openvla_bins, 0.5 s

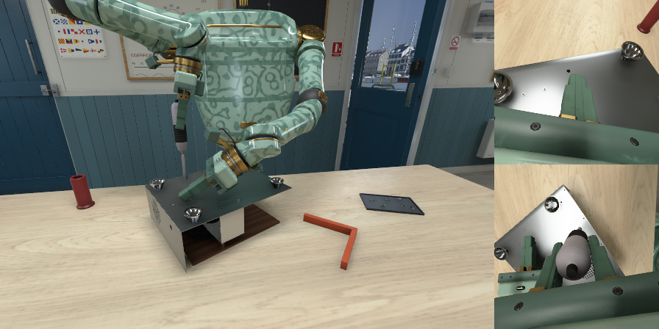R -171 -105 593, -20 95 24, -24 -28 93, 31. L -138 68 519, -82 57 6, -16 -34 93, 0. Base. Camera 364, -1 -94 -35

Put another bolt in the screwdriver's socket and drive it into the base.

128 128 128 128 128 128 48 128 128 128 128 128 128 0 128 128 128
